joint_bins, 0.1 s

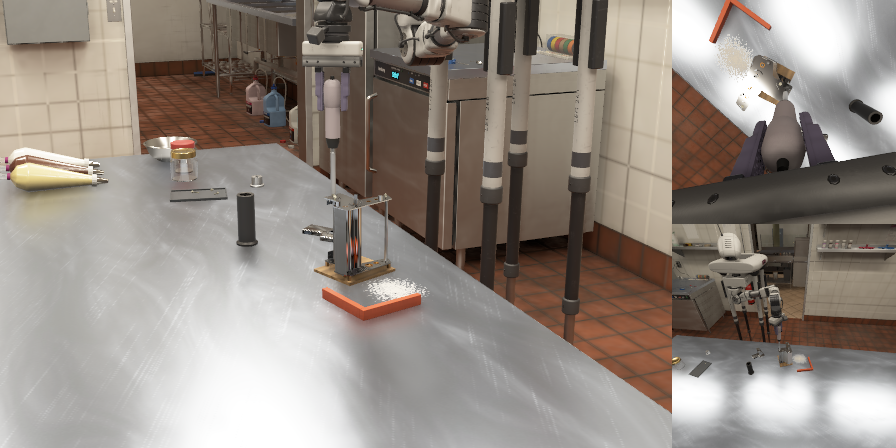R joints -84 105 84 72 82 97 131, 660 455 337, 5 8 -100, 87 -50 0, 35. Torso joints 668. Base. Camera 1284 2101 648, -34 -89 -30, -93 36 -1

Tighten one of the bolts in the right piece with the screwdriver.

129 128 128 127 128 128 128 1 128 128 128 128
